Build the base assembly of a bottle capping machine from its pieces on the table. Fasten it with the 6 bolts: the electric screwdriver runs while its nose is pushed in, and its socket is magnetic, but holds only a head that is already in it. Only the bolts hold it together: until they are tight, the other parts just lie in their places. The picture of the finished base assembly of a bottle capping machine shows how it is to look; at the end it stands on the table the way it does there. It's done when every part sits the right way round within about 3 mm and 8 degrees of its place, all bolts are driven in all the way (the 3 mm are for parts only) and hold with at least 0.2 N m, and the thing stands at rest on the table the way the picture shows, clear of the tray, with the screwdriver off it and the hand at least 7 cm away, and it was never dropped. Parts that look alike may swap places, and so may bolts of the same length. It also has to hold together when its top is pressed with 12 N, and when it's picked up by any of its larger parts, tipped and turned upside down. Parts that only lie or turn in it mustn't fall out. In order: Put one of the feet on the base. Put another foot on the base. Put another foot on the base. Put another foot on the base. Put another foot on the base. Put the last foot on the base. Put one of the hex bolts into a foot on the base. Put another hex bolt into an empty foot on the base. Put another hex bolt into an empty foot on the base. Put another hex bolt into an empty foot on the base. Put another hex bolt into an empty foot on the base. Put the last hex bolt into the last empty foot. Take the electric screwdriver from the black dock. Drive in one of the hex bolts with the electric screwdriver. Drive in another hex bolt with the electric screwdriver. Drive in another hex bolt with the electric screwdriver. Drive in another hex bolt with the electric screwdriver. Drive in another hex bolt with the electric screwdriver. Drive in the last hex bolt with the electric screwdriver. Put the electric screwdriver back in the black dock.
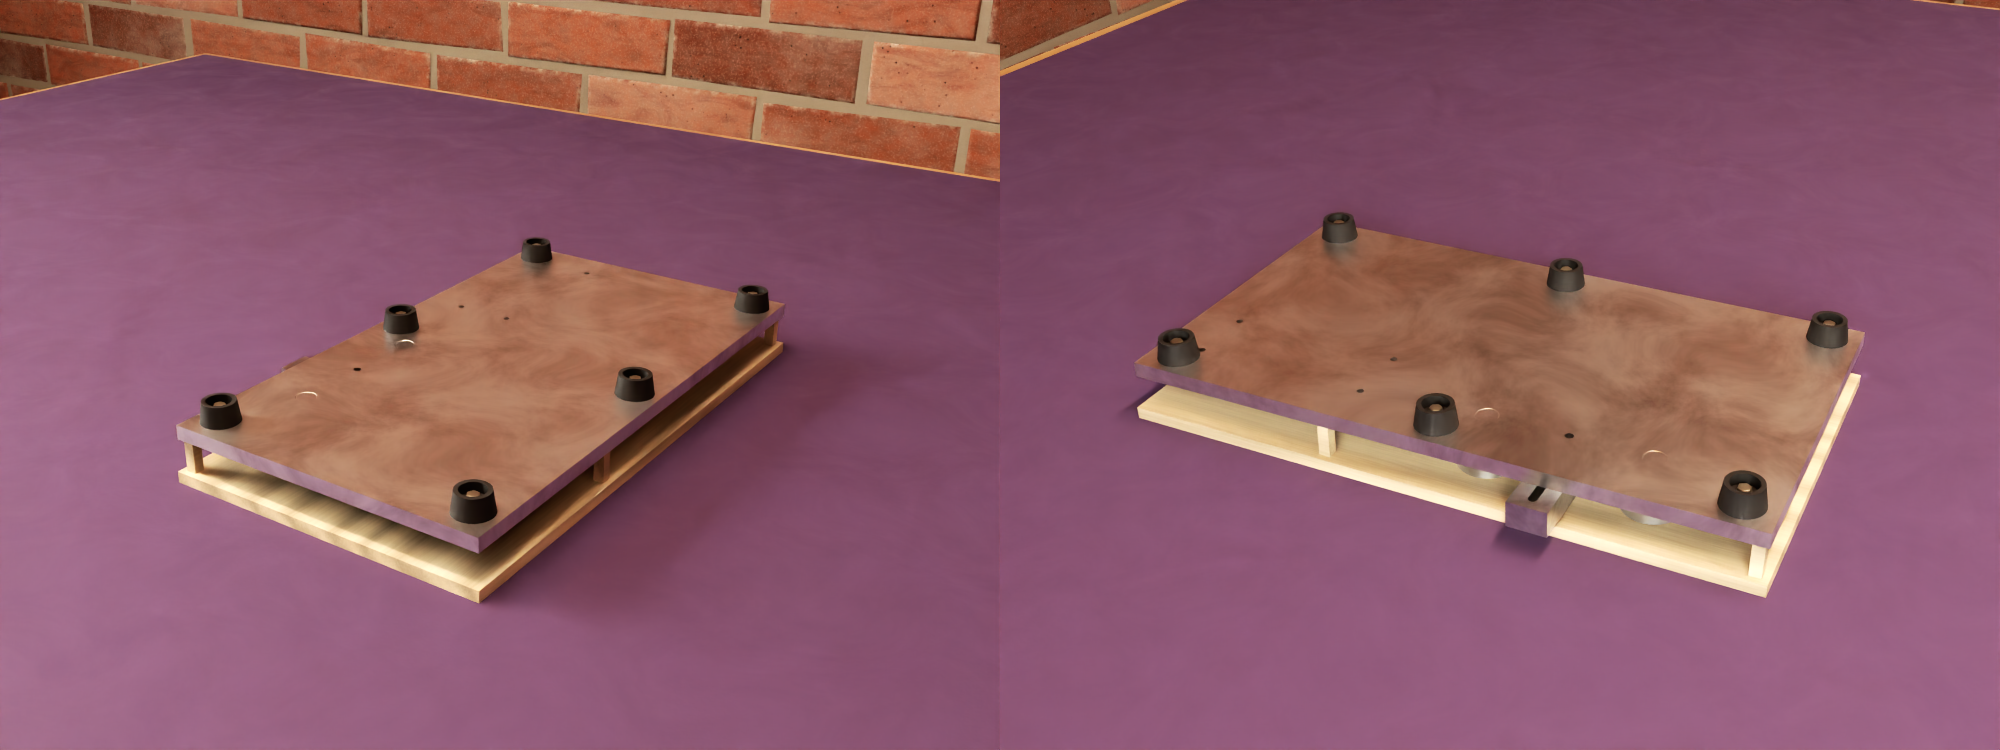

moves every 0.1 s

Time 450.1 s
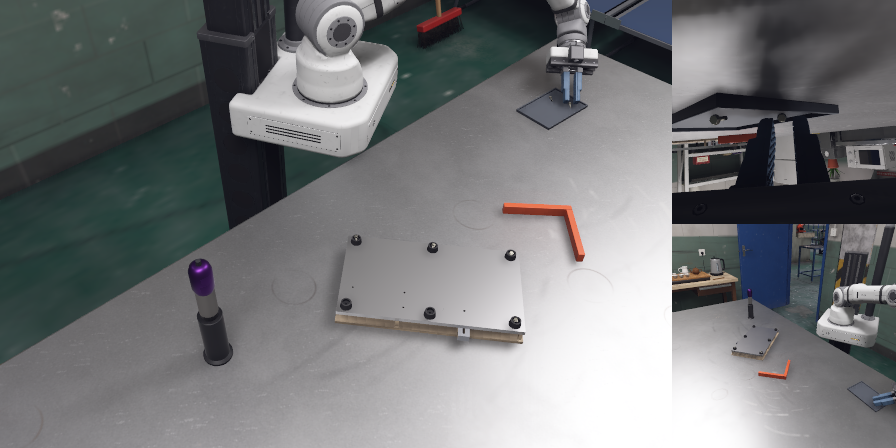C546 R638725573497548412600496494013e585629592

R500502500
R500503499
R499503499
R500500500
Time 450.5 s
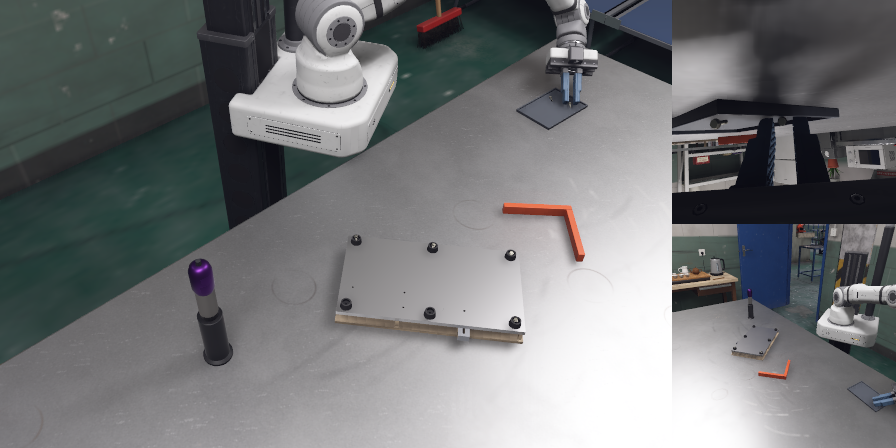C546 R638725573497548412600496494013e585630592

hold
hold
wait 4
R500500500500500500496
hold
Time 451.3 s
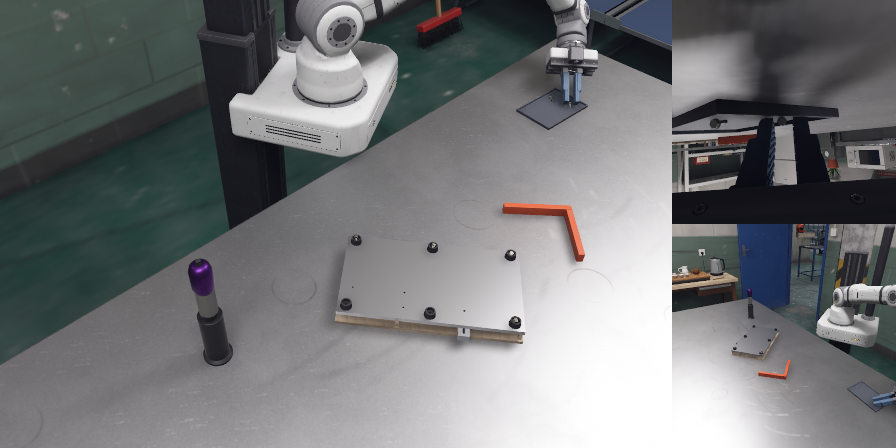C546 R638725573497548412600496494013e585630592

hold
R500500500500500500497
hold
R500500500500500500497
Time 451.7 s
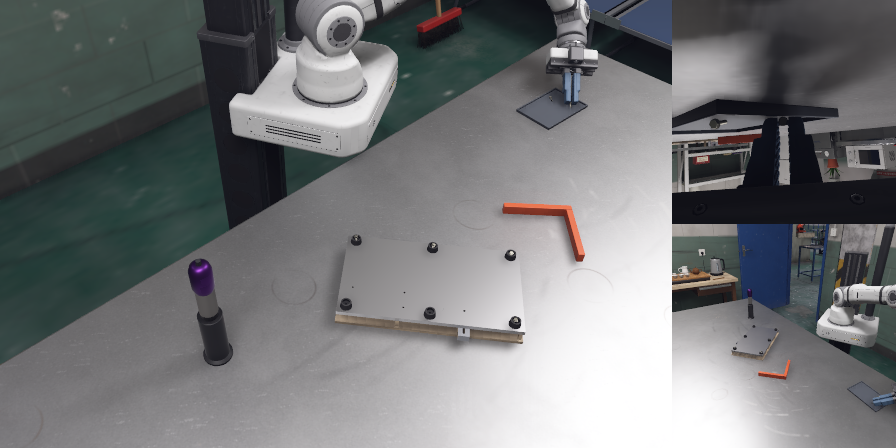C546 R638725573497548412600496494007e585630592

hold
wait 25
R499499500
R499496500
R499491499
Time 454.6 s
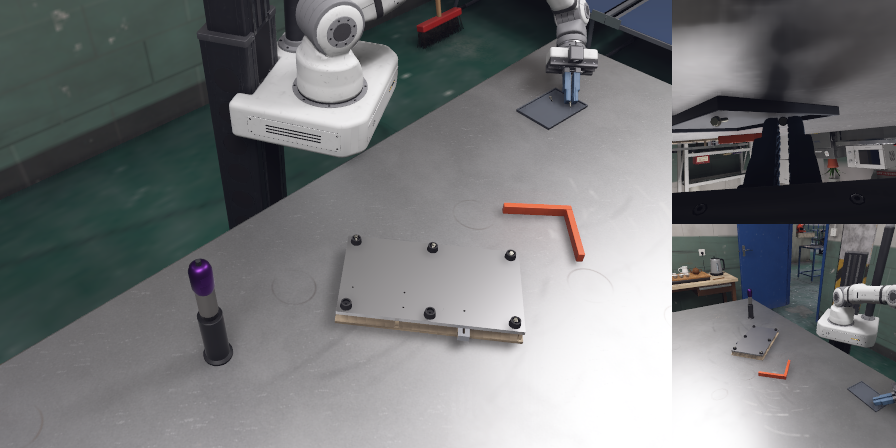C546 R638725573497548412600496495006e585629592

R496483495502500500500
R492475488503500500500
R486471478506501499500
R481472469508501499500
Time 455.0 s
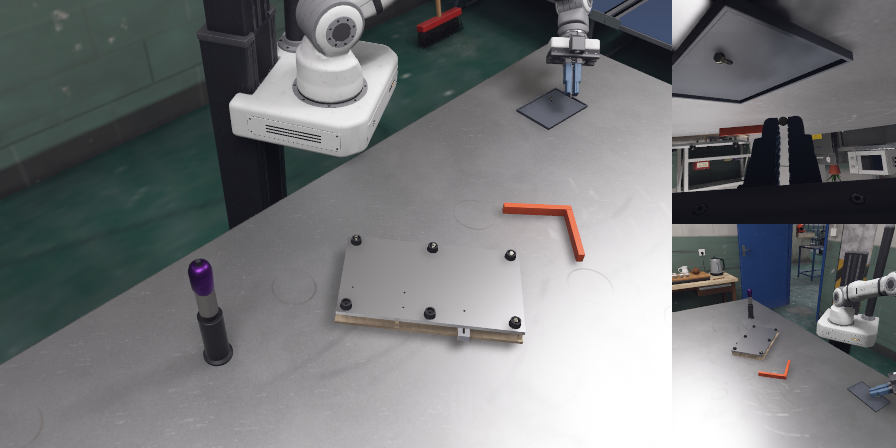C546 R634715567497553415600496494006e582618589

R477476462509502499500
R474480459510502499500
R473484459511502499500
R473486458511502498500
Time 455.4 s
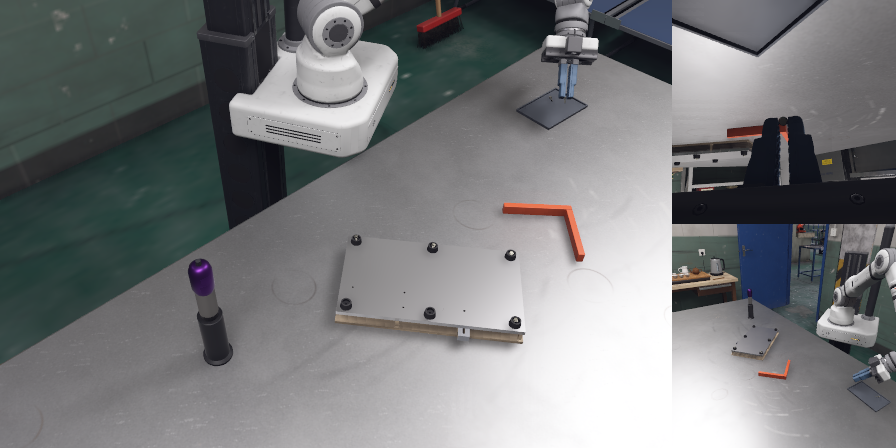C546 R624707551497565424599495491006e574599576

R472488457511502498500
R472489456511501498500
R472490455511501499500
R472492455511502499500
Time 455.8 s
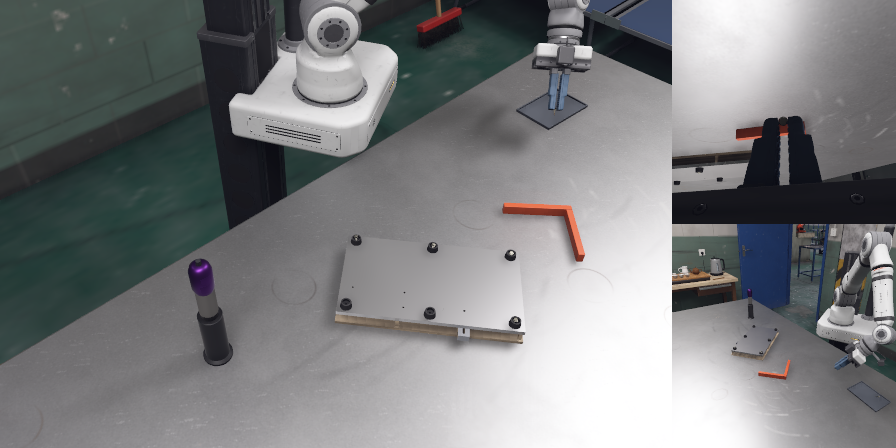C546 R613703533497575434599494489006e564585562

R472494455511502498500
R471494456511502498500
R471494457511501498500
R471496457511502498500
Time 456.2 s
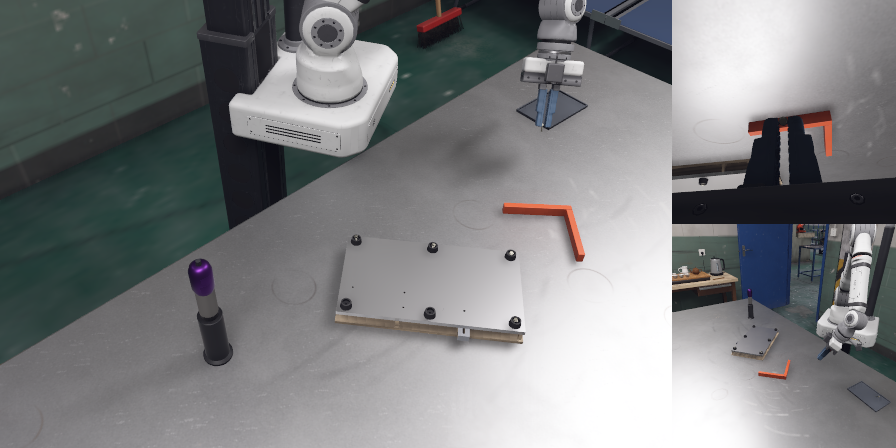C546 R601701516498585447599493486006e553577549

R471497456511502498500
R471496455511502498500
R472496454511501498500
R472497454511501497500
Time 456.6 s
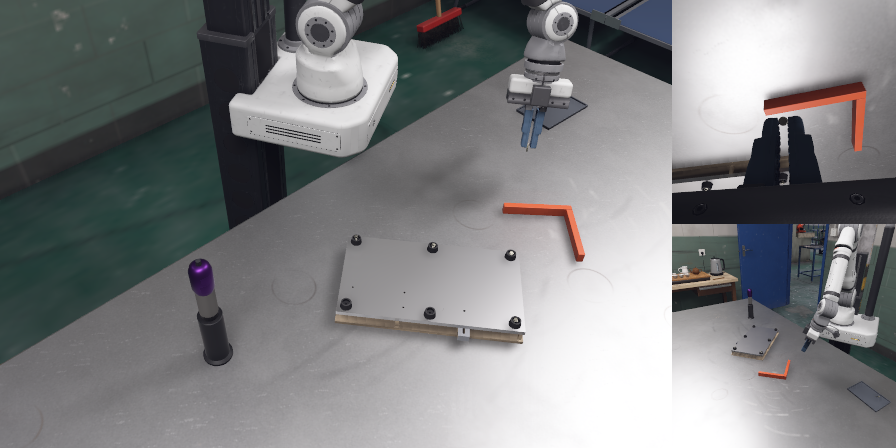C546 R591699500500591459598493483006e543572537

R472498455511502497500
R471498456511502497500
R471498456510502498500
R471498455510501498500
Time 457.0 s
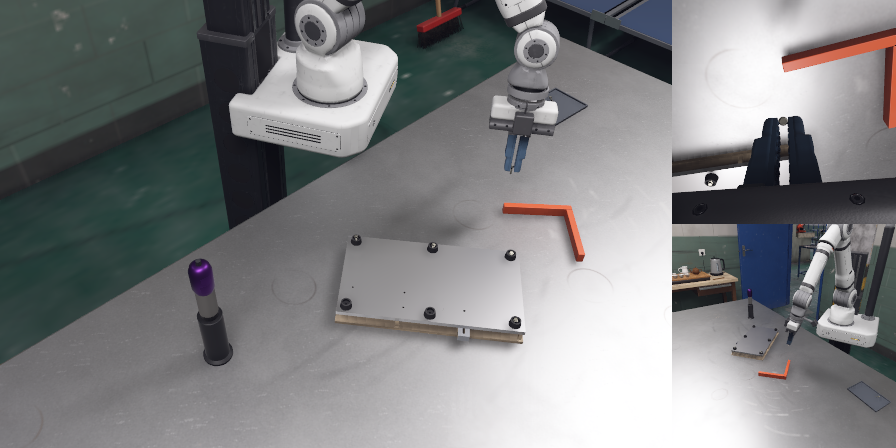C546 R578698480503597475597492478006e535571527

R472499455511501498500
R472500455511501497500
R472501456510502497500
R472501456510502497500
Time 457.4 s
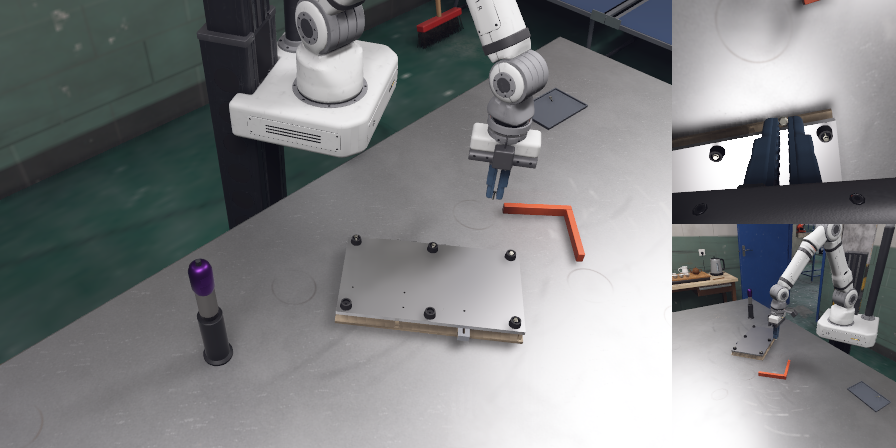C546 R567698462507599490596491475006e530573515

R472502455511501497500
R471503454511501497500
R471505455510501497500
R471505455510502497500
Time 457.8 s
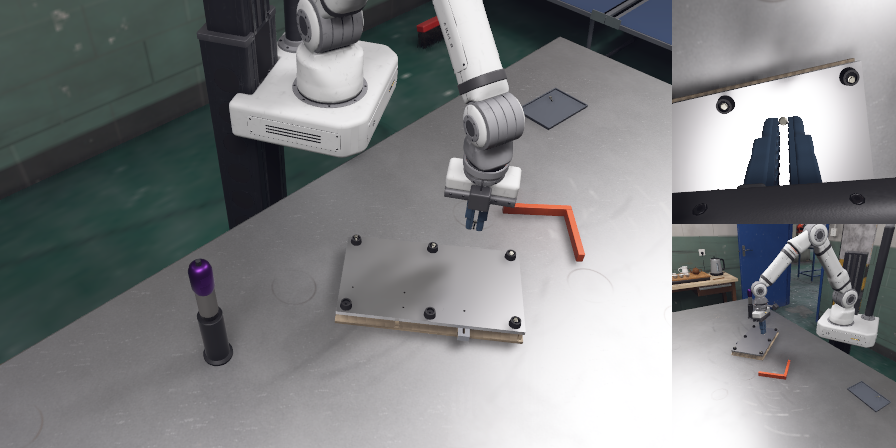C546 R556699444511599505596491472006e525579500

R471505455510502497500
R471506454510502497500
R472508457510501497500
R473510459510501497500
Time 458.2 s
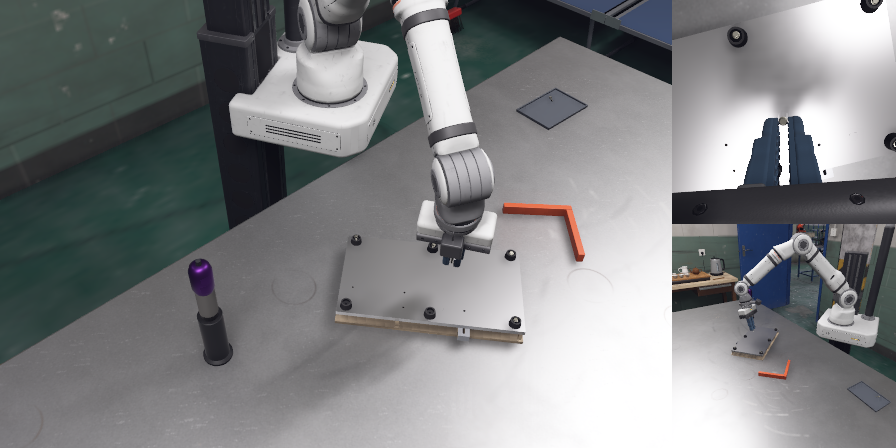C546 R545701428515597517595491469006e520591484

R476513463509502497500
R480515469507502498500
R486515478505501499500
R492512487503500499500
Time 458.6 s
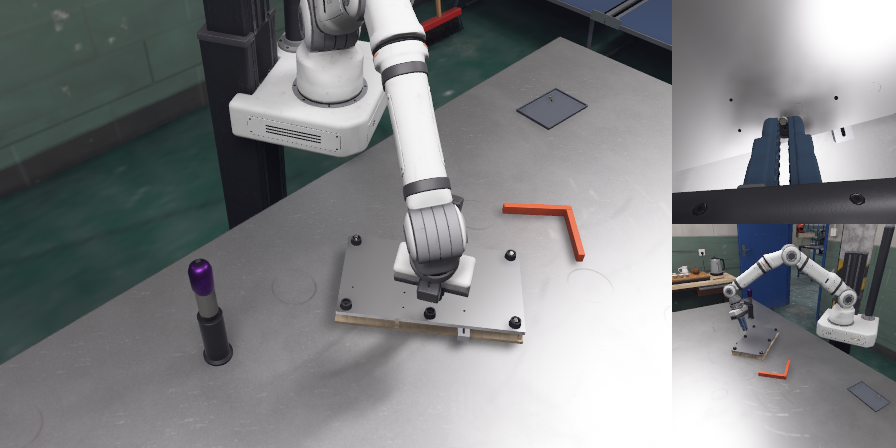C546 R537707415518594528594492466006e516604471

R497509494
R499506498
hold
hold
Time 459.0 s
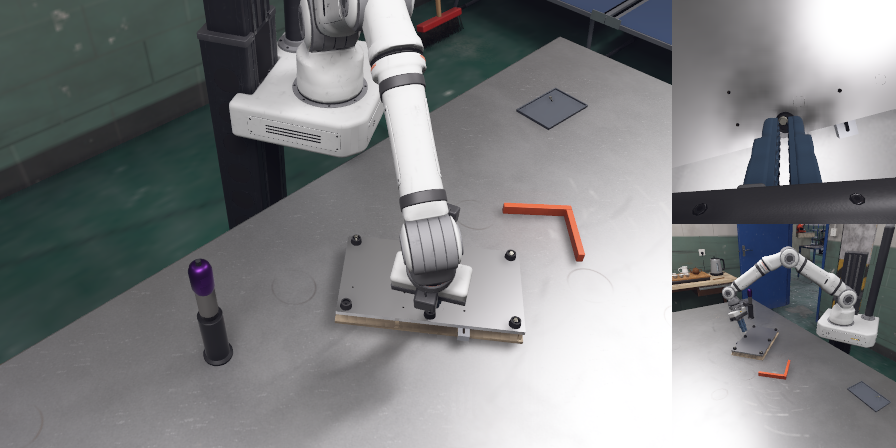C546 R536709414519594528594491466006e516607469

hold
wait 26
R500500499
R500504498
R500508498
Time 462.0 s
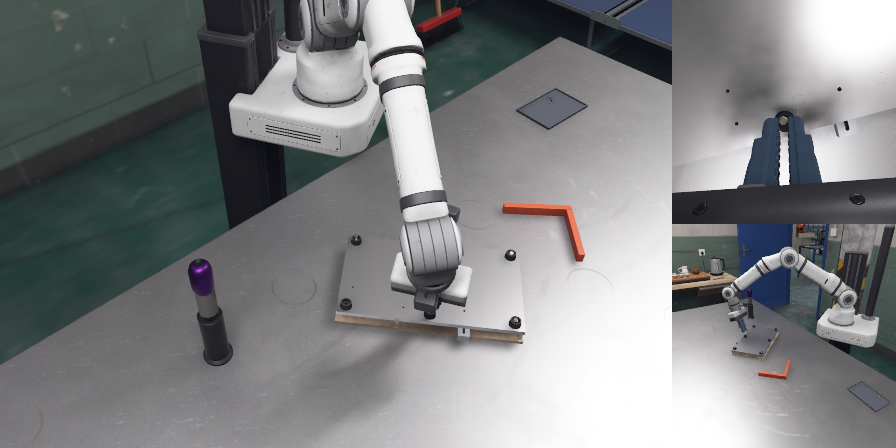C546 R536709413519594528594491466006e516608469

R500510497
R500509497
R500508498
R500506499
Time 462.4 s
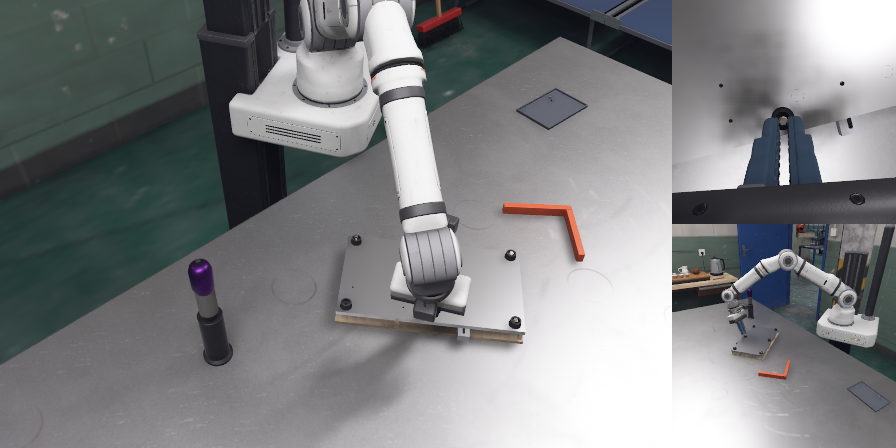C546 R536713412519594528594491466006e516611467

R500504500
hold
hold
hold
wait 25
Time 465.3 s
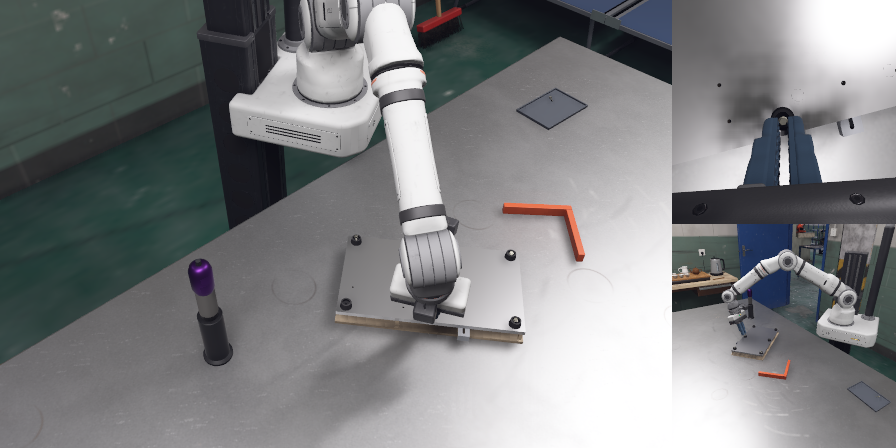C546 R536714412519594528594491466006e516611467

R500500500498500501500
R500500501496500503500
R500500501
R500502501498500501500
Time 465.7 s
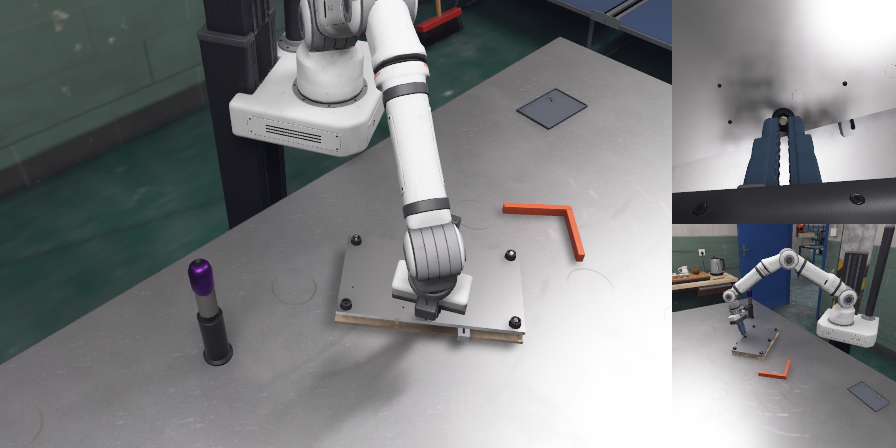C546 R536714413516595525594493467006e517609468

hold
hold
hold
hold
hold
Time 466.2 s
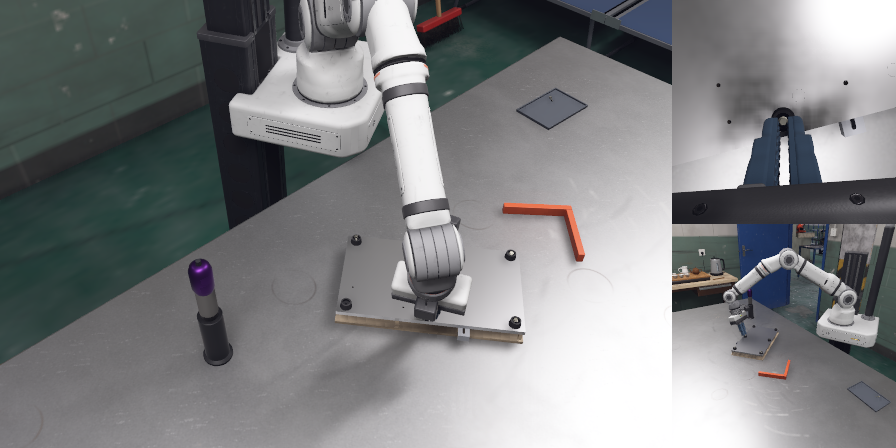C546 R536715413517596524594492467006e517609468

hold
hold
hold
hold
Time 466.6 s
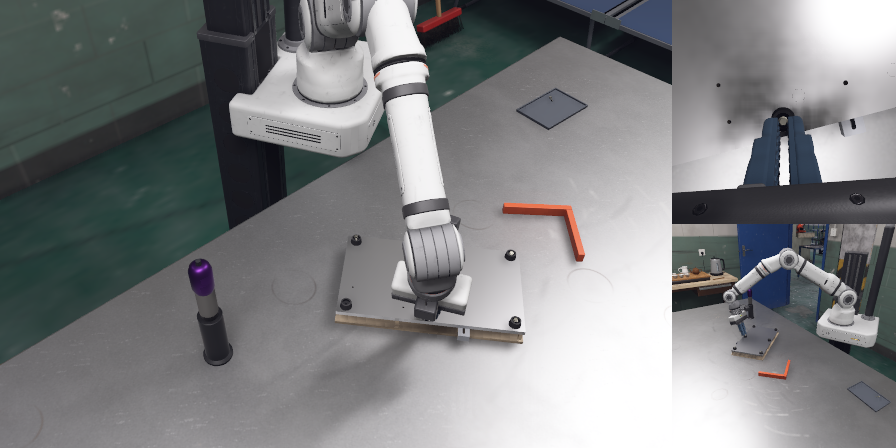C546 R536715413517596524594492467006e517609468

hold
hold
hold
hold
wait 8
